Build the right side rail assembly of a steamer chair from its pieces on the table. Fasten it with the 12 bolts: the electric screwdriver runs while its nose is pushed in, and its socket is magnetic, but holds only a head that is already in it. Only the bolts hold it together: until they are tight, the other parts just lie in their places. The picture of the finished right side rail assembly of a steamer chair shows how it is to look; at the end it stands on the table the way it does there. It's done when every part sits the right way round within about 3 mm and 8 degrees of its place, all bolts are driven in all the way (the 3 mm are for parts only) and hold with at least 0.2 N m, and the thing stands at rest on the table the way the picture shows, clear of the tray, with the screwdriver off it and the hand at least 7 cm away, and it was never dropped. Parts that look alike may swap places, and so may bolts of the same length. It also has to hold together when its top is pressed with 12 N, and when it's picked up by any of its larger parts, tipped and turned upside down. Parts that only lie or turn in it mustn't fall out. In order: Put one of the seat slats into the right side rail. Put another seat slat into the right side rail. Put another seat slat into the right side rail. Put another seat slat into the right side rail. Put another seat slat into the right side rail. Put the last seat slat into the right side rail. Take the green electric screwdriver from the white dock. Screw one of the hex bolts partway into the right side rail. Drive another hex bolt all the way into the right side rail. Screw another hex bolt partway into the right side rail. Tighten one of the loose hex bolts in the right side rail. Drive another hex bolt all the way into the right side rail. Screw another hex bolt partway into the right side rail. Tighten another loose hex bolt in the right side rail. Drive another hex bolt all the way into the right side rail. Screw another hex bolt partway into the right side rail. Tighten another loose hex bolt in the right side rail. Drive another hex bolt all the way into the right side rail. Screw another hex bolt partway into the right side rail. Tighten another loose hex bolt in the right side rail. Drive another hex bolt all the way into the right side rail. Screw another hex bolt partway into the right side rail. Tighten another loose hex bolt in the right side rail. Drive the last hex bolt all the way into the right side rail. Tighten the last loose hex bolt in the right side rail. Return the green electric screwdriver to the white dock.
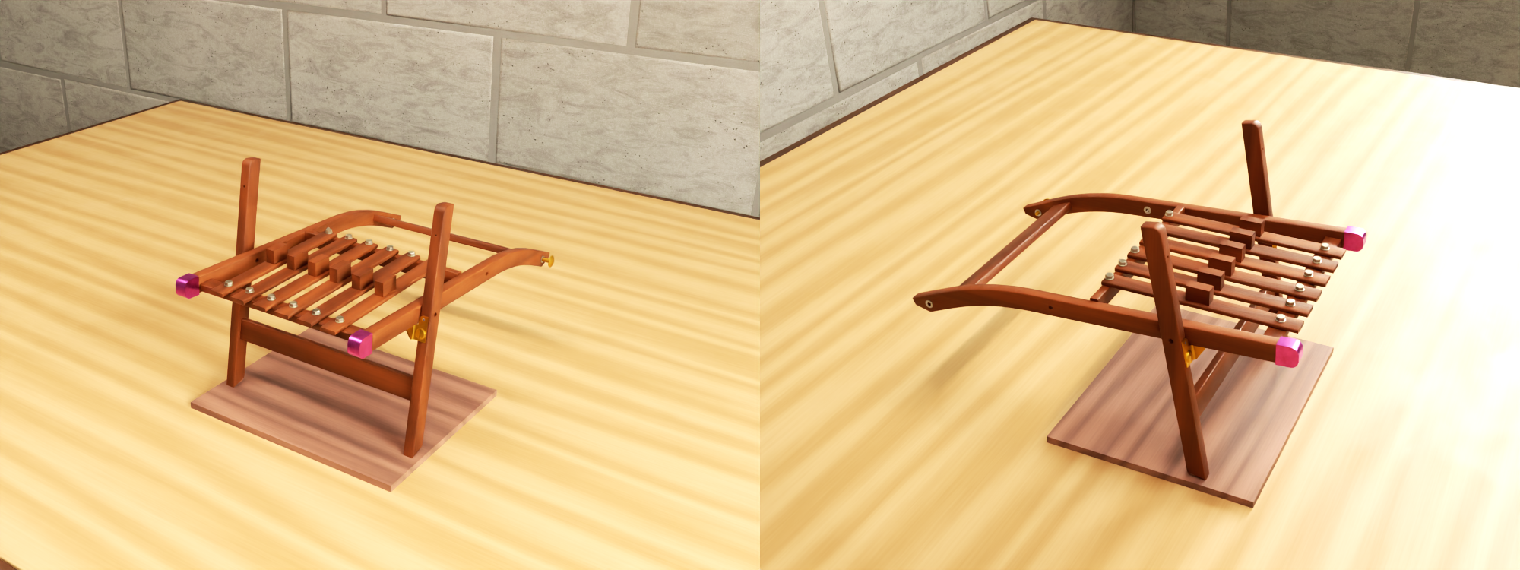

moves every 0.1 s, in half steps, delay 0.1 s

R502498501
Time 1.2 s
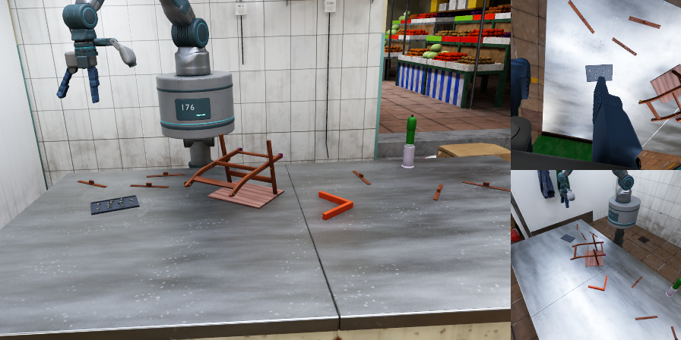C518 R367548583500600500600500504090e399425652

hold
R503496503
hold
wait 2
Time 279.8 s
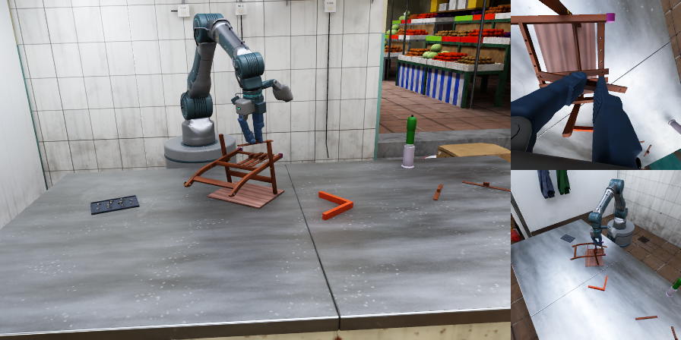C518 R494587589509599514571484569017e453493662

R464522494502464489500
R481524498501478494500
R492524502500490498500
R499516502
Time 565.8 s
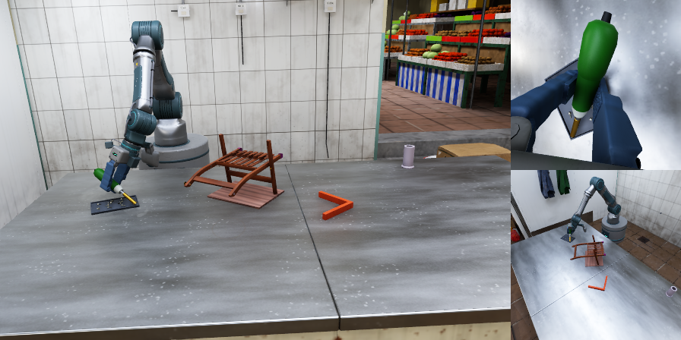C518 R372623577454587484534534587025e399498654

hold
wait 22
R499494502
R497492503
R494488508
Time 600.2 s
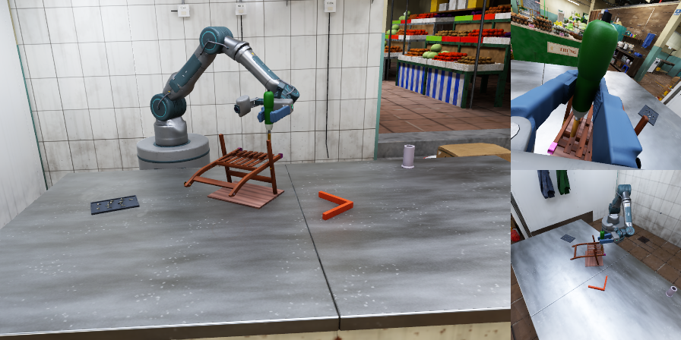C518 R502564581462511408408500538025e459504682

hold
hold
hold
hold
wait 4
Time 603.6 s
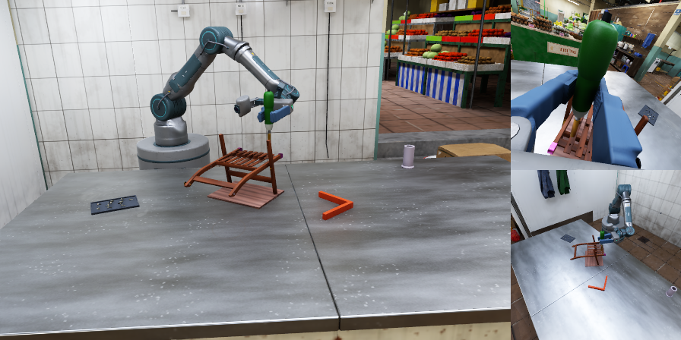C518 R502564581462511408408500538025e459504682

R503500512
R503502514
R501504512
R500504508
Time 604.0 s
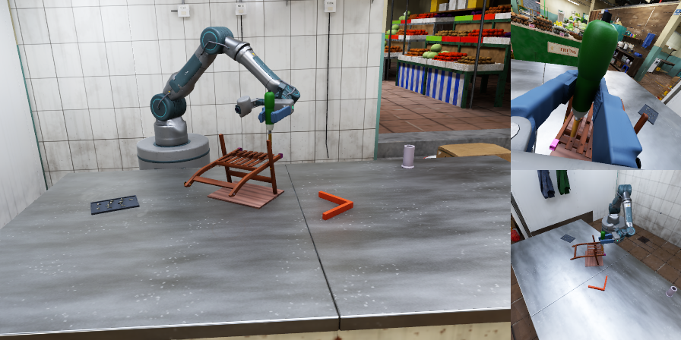C518 R503565583462511408408500538025e460505683

R499502504
hold
R499496502
R499496502
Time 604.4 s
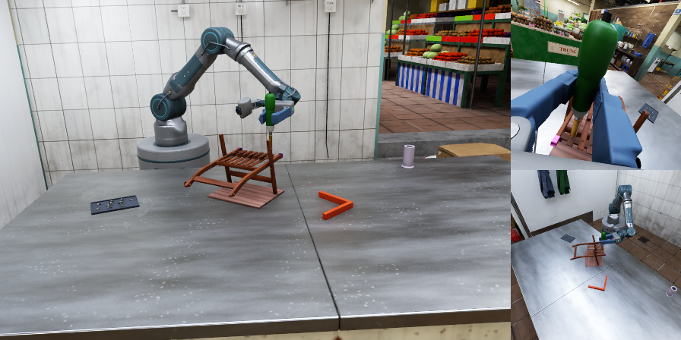C518 R503566583462511408408500538025e460505683

hold
hold
hold
hold
hold
hold
hold
hold
hold
hold
hold
hold
hold
hold
hold
R497496503
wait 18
R497500503
R497502503
hold
R499498502
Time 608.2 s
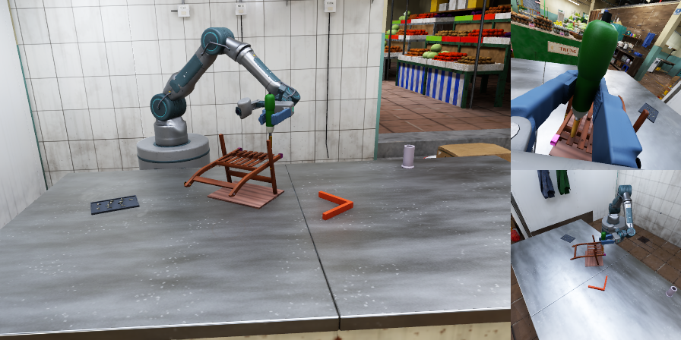C518 R503567583462511408408500538025e461505683

hold
R498498500
hold
R496500501
hold
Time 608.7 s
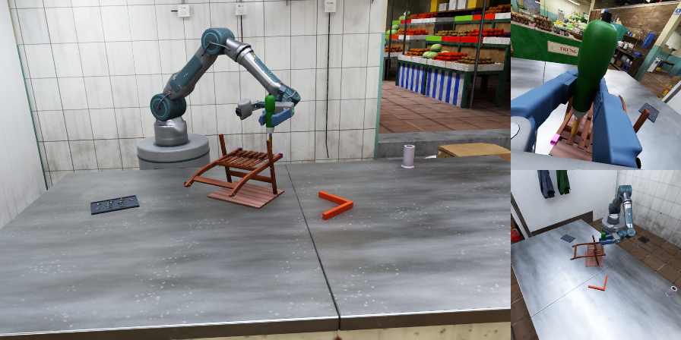C518 R503567583462511408408500539025e461506683

R499500502
R499500502
hold
R499496502
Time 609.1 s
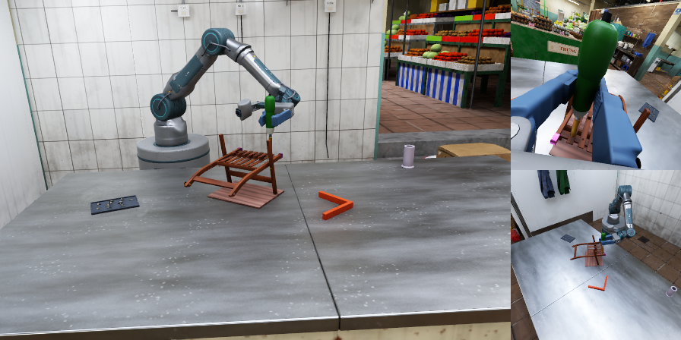C518 R503568583462511408408499538025e461506682

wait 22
R498496500
hold
R500496500
R500496500498500499500
hold
hold
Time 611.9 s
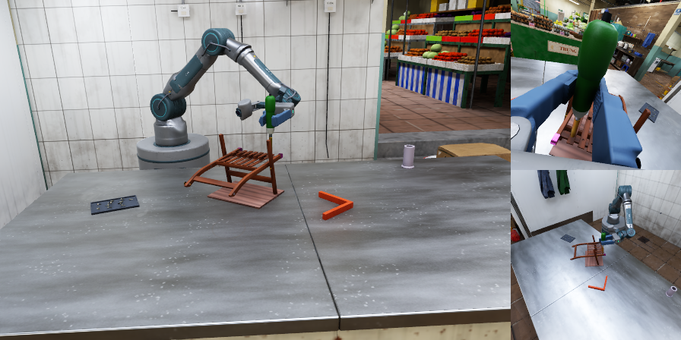C518 R503568583462511408408499538025e461506682

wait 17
R497496503
R495498505
R493498506
hold
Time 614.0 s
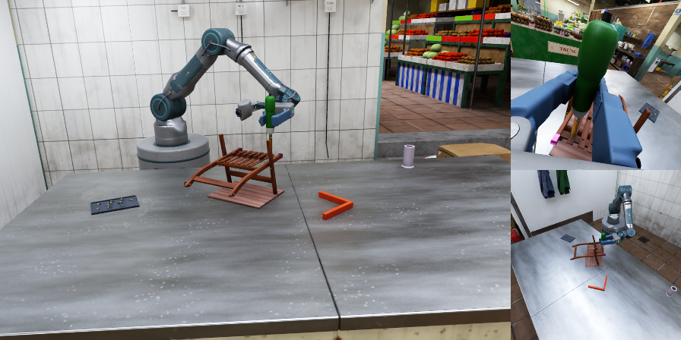C518 R503568583462510408408500538025e461506683

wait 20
R499498502
R499500502
R499504502
hold
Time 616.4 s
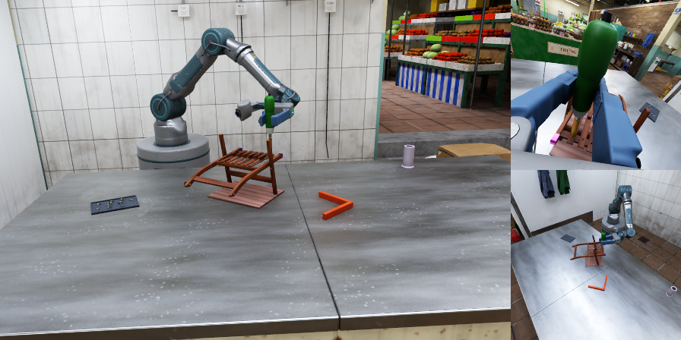C518 R503568584462510408408501539025e461506682

R499506502
hold
hold
hold
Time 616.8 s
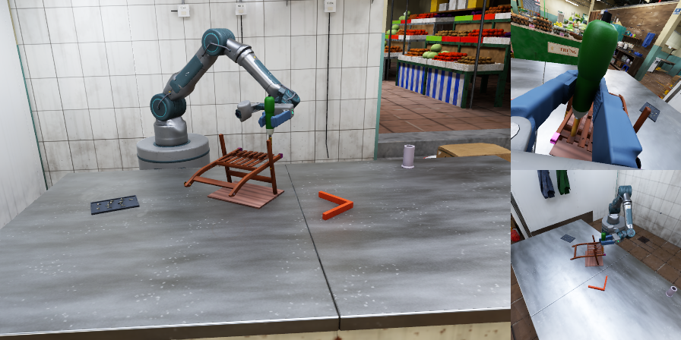C518 R503569584462510408408501539025e461506682

hold
hold
hold
hold
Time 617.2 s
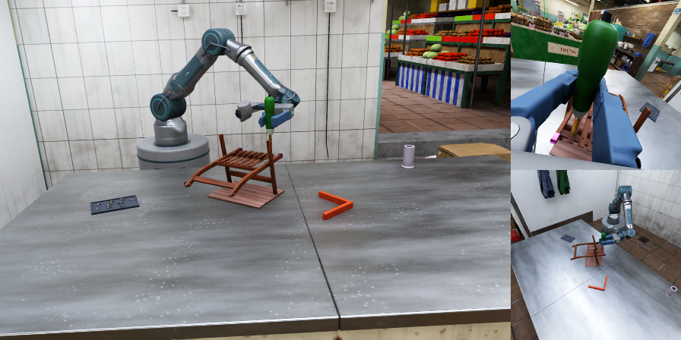C518 R503569584462510408408501539025e461506682

R497500503
hold
hold
hold
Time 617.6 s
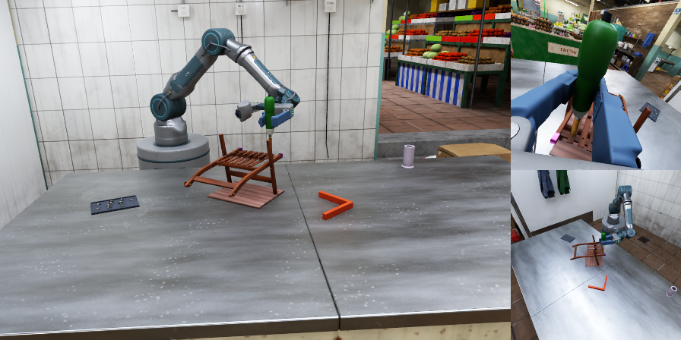C518 R503569584462510408408501538025e461506682

hold
hold
hold
hold
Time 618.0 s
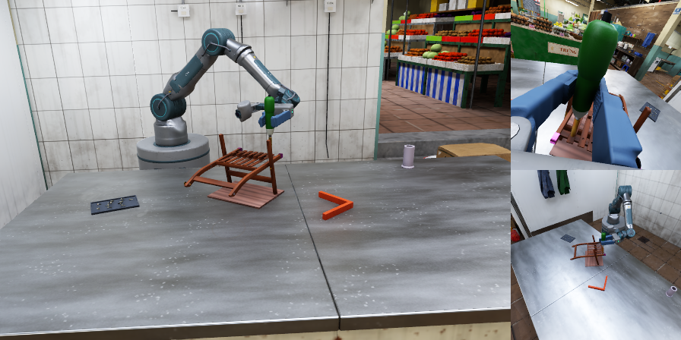C518 R503569584462510408408501538025e461506682

hold
hold
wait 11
R498498500
R498494500
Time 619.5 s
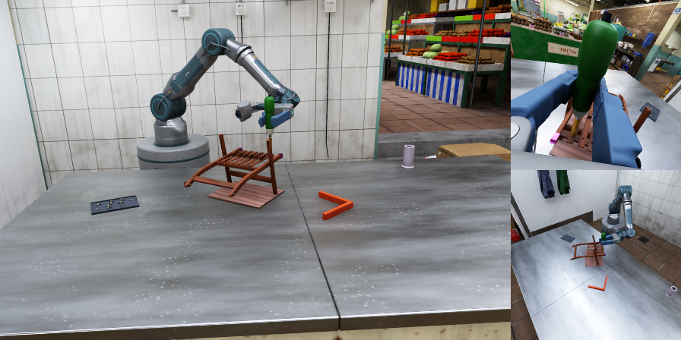C518 R503569584462510408408501538025e461506682

R495496495506500499500
R493500489513500495500
R490502482521498491500
R487504478524498490500
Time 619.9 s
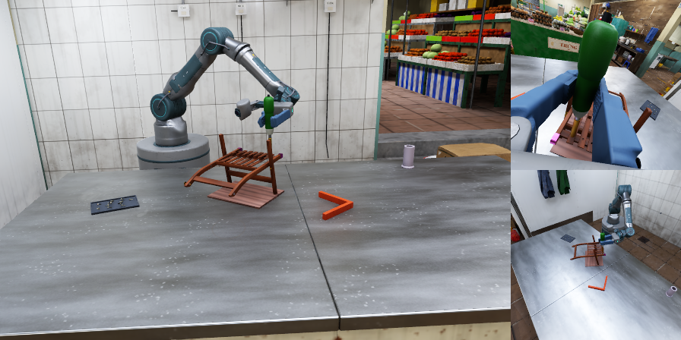C518 R502569581462519409408500538025e459504682

R486508477526500490500
R486510475528500489500
R485512473530500487500
R486514475528500487500
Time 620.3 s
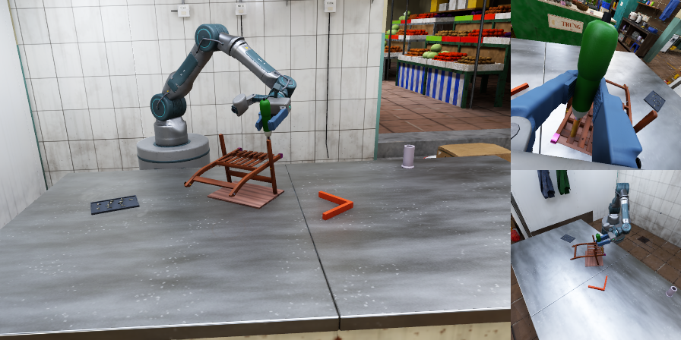C518 R499572576465540416408500539025e454501680

R489512478524498488500
R490510482521498491500
R491506490513500495500
R495502495
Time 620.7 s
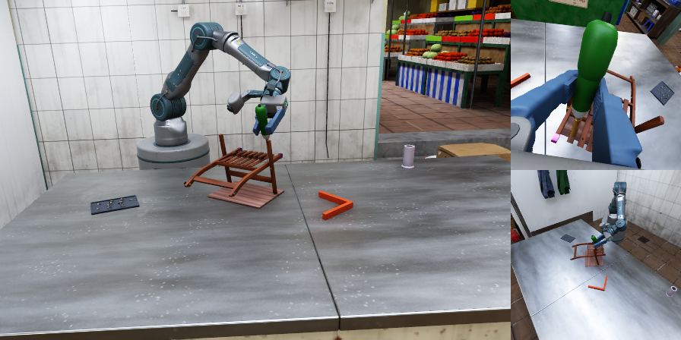C518 R498575572468556423408500538025e450500677

R498494499500500500500
R496488499
R495482495
R492478494
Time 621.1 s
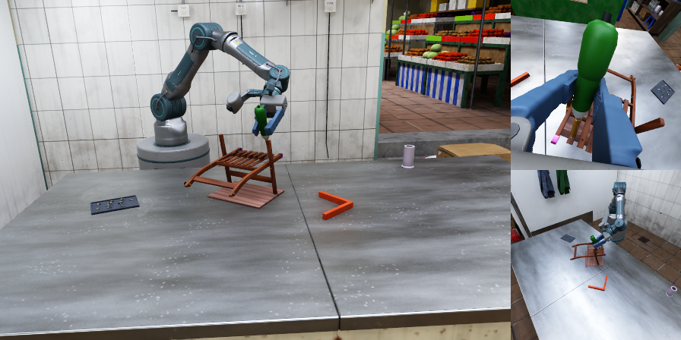C518 R497574571468556423408500538025e450500677

R492478492
R491478490
R494484491
hold
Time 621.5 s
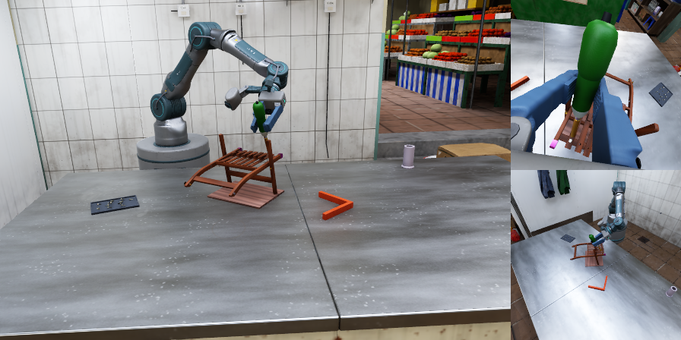C518 R496570568468556423408500538025e449500676

hold
hold
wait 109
R499482502
R497464503
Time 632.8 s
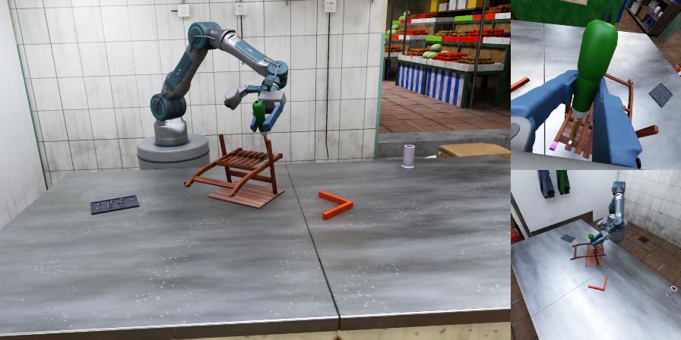C518 R496570568468556423408500538025e449500676

R480448503501504496500
R453444501500510492500
R423458504500524482500
R402482513499540469500
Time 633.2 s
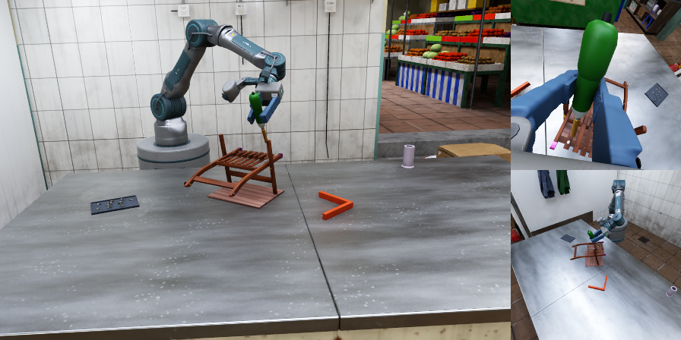C518 R491561568467557425410503542025e443495678

R394504523499552461500
R395514533499556461500
R399518540500558463500
R403522543498558464500
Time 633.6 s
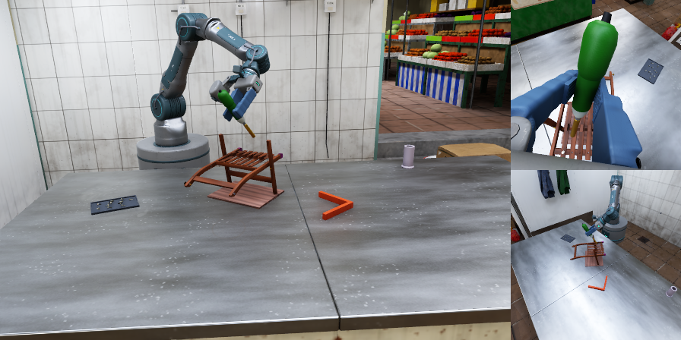C518 R470563573458566437434525570025e434489680

R410526546498558466500
R415528551497560468500
R422530551497560468500
R430530553497562470500
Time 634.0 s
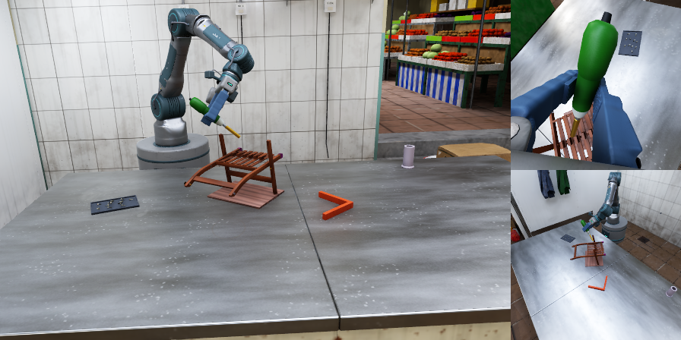C518 R454568580453574452469538587025e428487681

R439528553495562470500
R446528552496562472500
R452528550494562475500
R460528548496562476500
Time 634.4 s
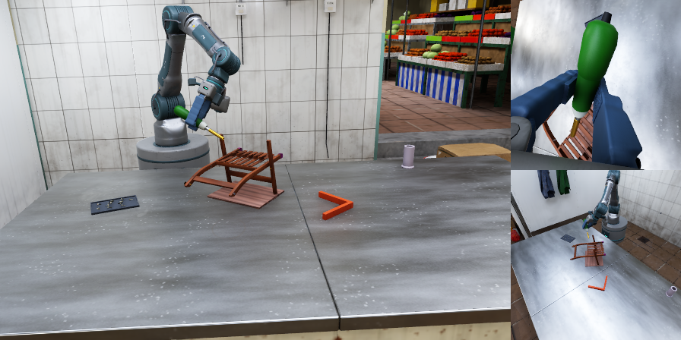C518 R440575592453584472523542588025e421484683

R469526544495564479500
R475524541495564479500
R481522533495564481500
R486520528497564480500
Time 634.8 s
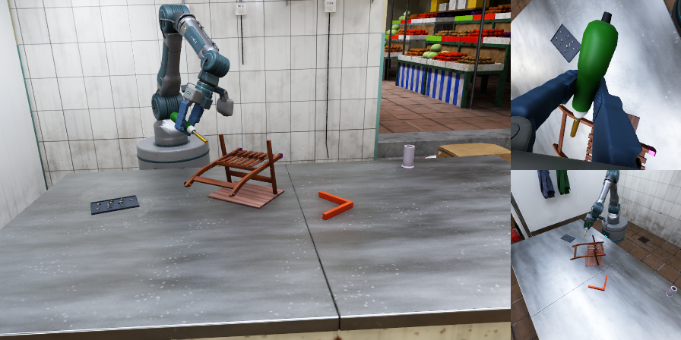C518 R434581600458590489565539566025e418483682

R490518519498564482500
R495516514498564484500
R497514505499564486500
R499514496499566486500
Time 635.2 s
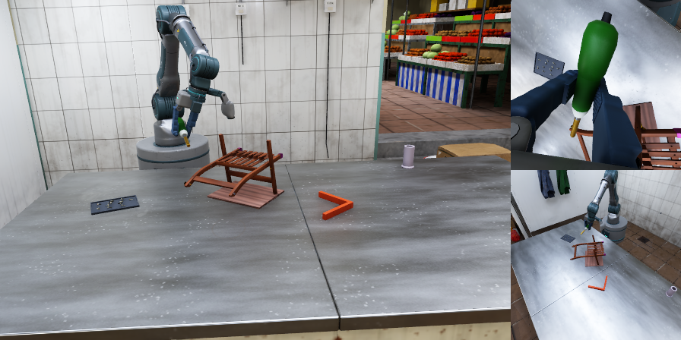C518 R433586604468594505591530528025e417485678

R499512488499566488500
R500510482501566487500
R500508473502564489500
R497508468504566489500
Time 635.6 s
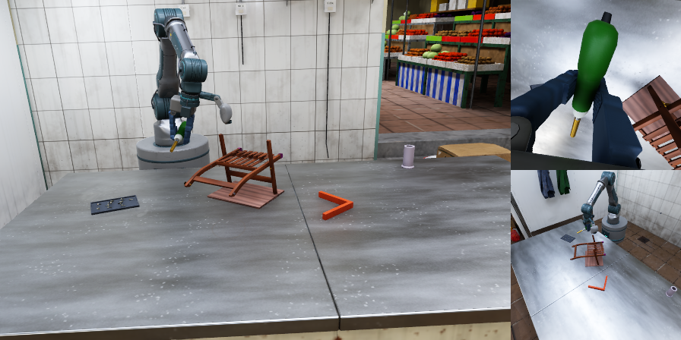C518 R433588601480597516597522488025e415487672

R495508460504566491500
R493506452506566490500
R489506443506564492500
R485506438508564492500
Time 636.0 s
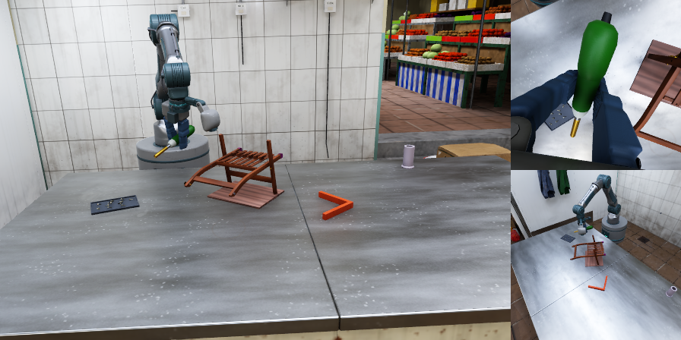C518 R433591592499596527579517441025e411495659

R480508433510566491500
R473512430510566491500
R467516428512564491500
R464518426515564492500
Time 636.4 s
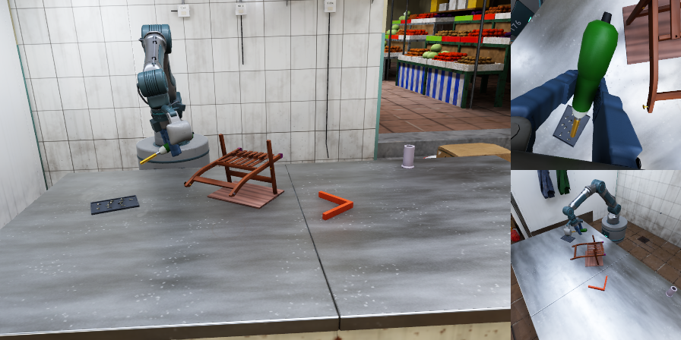C518 R429593579515594530550519415025e407503650

R459530431513558493500
R454546445511546493500
R455560465507528496500
R463570484
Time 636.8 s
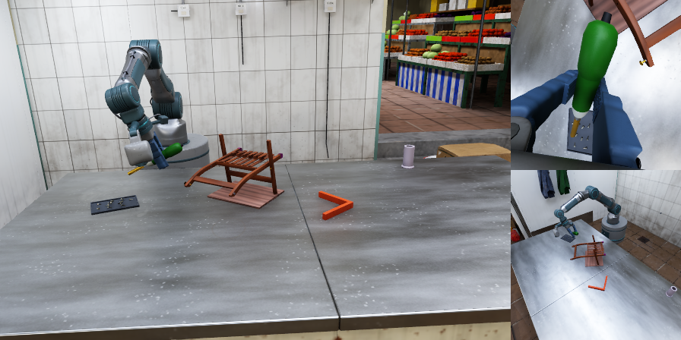C518 R421600565532590530514527405025e398515638

R472568496498502500500
R474560504
R474542504
R479530505
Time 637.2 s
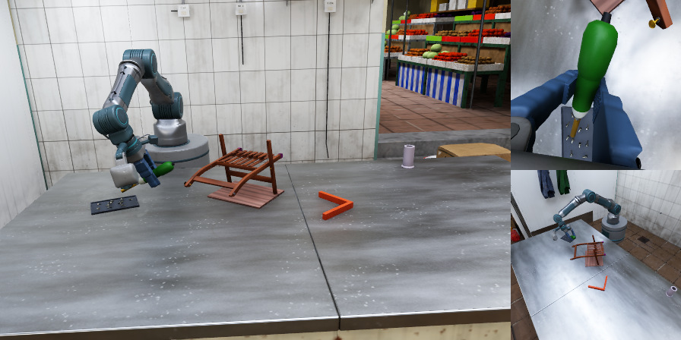C518 R414614563534589529509527404025e394522634

R486516503
hold
hold
hold
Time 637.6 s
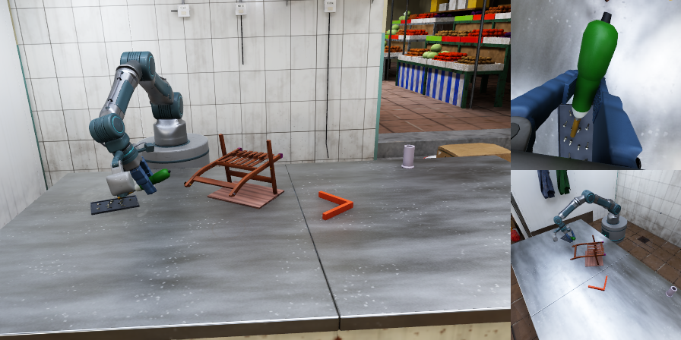C518 R411619563534589529509527404025e393524633

R500496502
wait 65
R499496502
R490498502
R482498502
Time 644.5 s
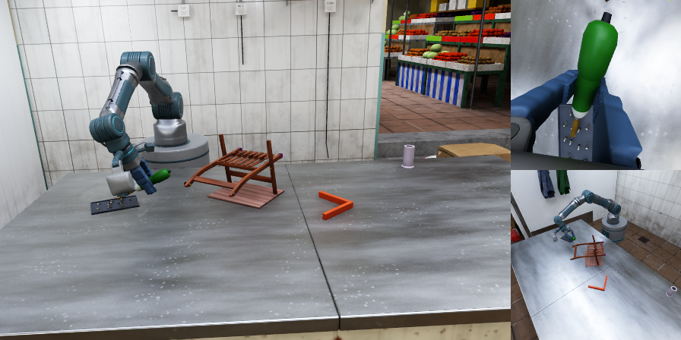C518 R411619563534590529509527404025e393524633

R478502501
R478504501500502502500
R484510502
R490510502
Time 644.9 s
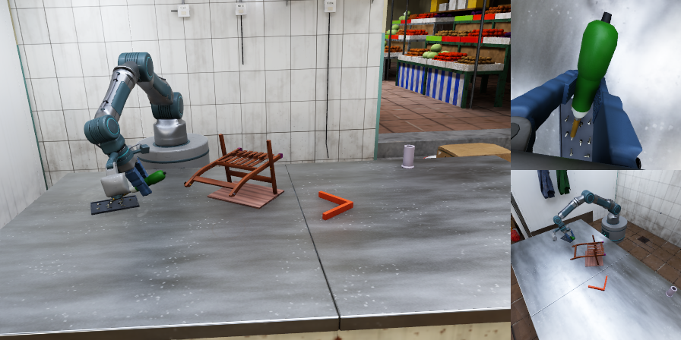C518 R406621563534590529508527404025e391525632

R494510501
R498506500
hold
hold
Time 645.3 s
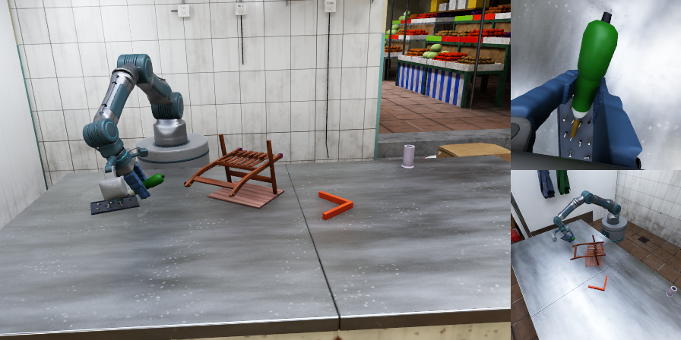C518 R406623563534590529508528404025e390526632

hold
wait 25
R499498502
hold
hold
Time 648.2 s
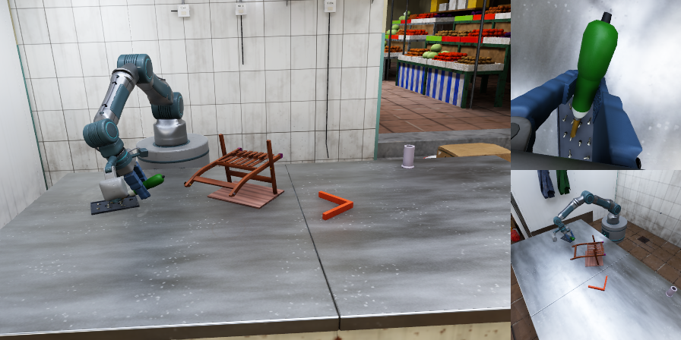C518 R406623563533590529508528404025e390526632

hold
hold
hold
R500496502500500498500
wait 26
R499498502
R497498503
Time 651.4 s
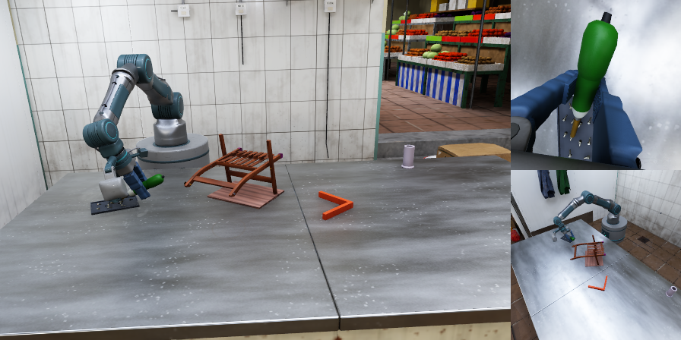C518 R406623563534590529508527404025e390526632

R497498503
R497496503
hold
R497498503
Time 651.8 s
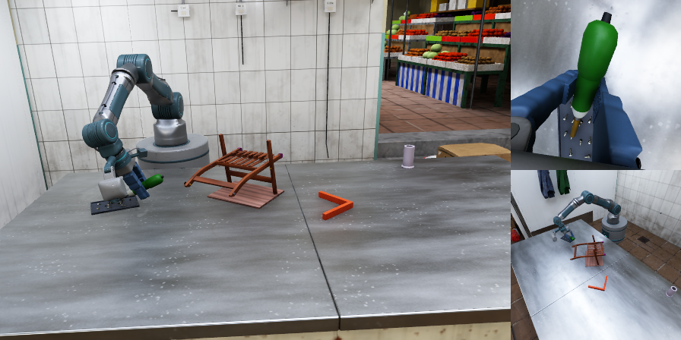C518 R405623563533590529508527404025e390526632

R499498504
R497498505
hold
R497498505
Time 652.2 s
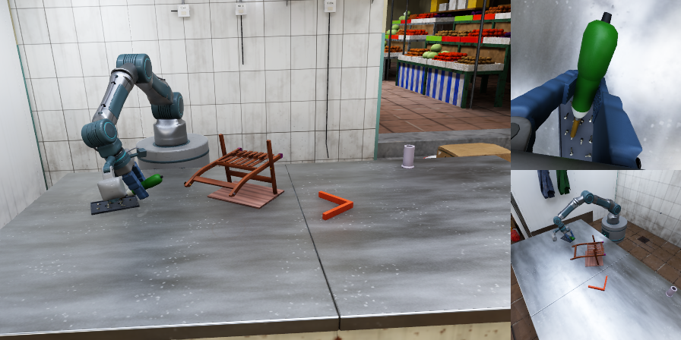C518 R404623564533590529508527404025e389525632

R495496505
R491496504
R486496503500498498500
R486498503
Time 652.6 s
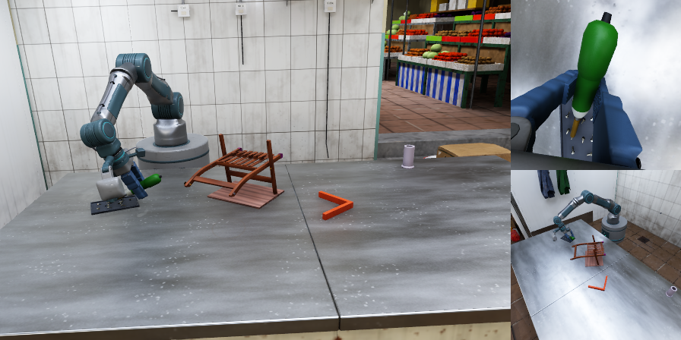C518 R403623564534590529508527404025e388525632

R486498503
R486498503
R486498503
R486498503
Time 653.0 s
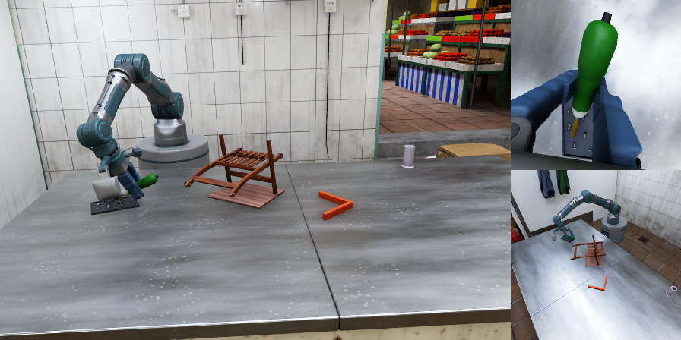C518 R400623564533590529509527404025e387525632

R486498503
R486498501
R486498503
R488498503
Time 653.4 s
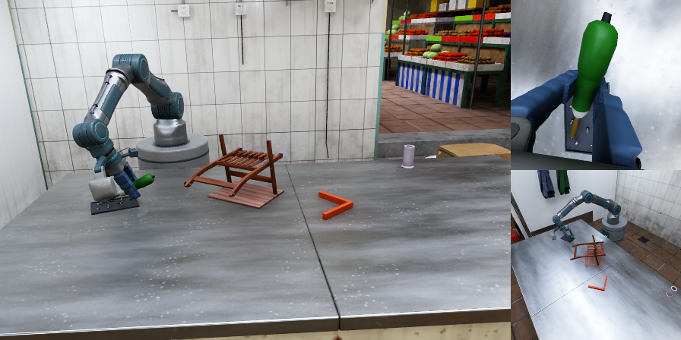C518 R397623564533590529509527404025e386526632

hold
hold
hold
R500496502
hold
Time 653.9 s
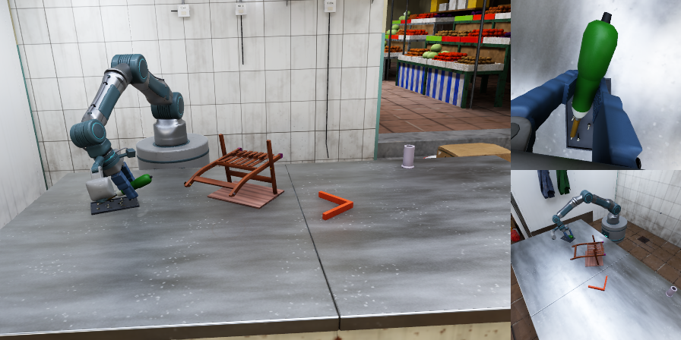C518 R395623565533590529509527404025e385526632

hold
hold
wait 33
R497498503
R492496502
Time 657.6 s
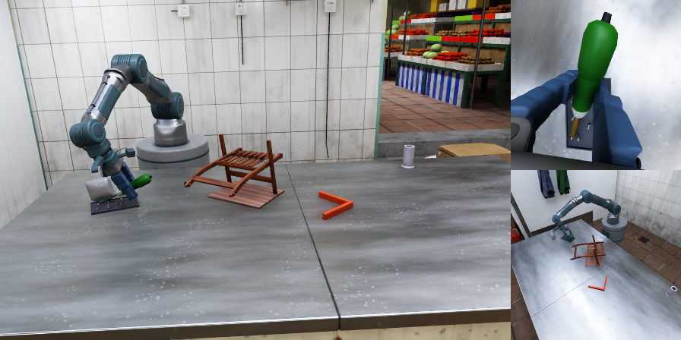C518 R395623564533590529509527404025e385526632

R488496503
R488496503
R490498502
R492498500500502498500
